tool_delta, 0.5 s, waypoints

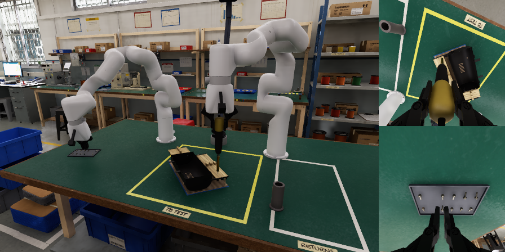R -587 474 1180, 2 97 26, -100 0 7, 8. L 106 256 825, 0 100 0, -100 0 4, 35. Camera 530, -1 30 95, 100 2 0

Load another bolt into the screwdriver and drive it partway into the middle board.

R506501521499500497501 L498499515500500500465
